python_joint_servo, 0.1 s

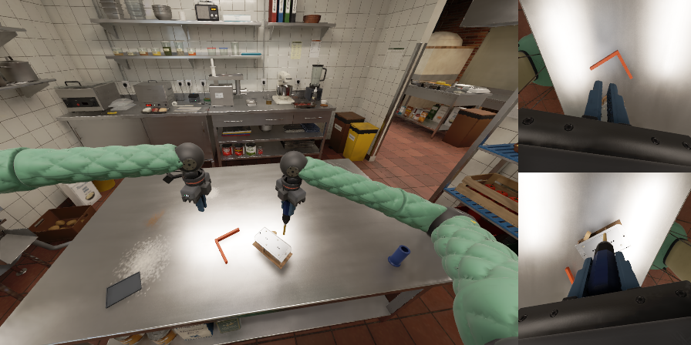R joints 55 48 -58 127 73 -107 134, 603 -182 1024, 0 -1 -100, -90 -44 0, 32. L joints 95 47 -99 125 89 -83 148, 620 139 1063, 0 0 -100, 94 -34 0, 9. Torso joints 758. Camera 152 -11 1534, 81 -10 -58, -13 -99 0
right.servo_j([0.955, 0.837, -1.008, 2.223, 1.276, -1.867, 2.340])
right.gripper.move(0.032)
left.servo_j([1.651, 0.825, -1.728, 2.181, 1.548, -1.457, 2.577])
left.gripper.move(0.009)
torso.move(0.758)

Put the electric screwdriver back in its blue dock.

right.servo_j([1.086, 0.958, -1.088, 2.258, 1.395, -1.791, 2.398])
right.gripper.move(0.022)
left.servo_j([1.653, 0.825, -1.726, 2.181, 1.551, -1.459, 2.577])
left.gripper.move(0.010)
torso.move(0.756)
